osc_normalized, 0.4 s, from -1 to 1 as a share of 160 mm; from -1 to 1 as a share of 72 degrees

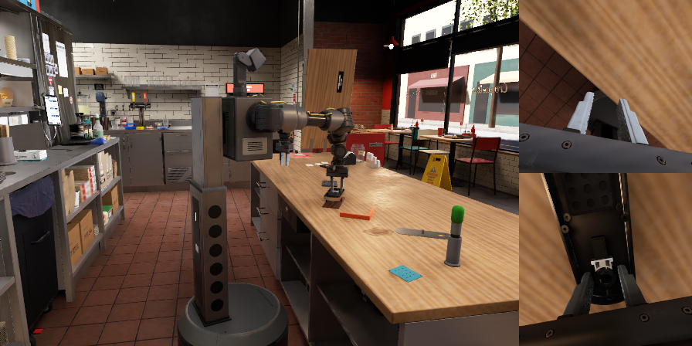R 576 -55 816, 0 1 -100, -73 68 0, 36. L 452 298 911, 0 0 -100, 27 -96 0, 35. Base. Camera -574 -1564 1272, 41 89 -19, 91 -42 0

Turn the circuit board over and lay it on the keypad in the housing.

[-0.002, 0.005, 0.146, 0.000, 0.000, 0.000, 0.34, 0.000, 0.000, 0.000, 0.000, 0.000, 0.000, 0.36, 0.000, 0.000, 0.000]
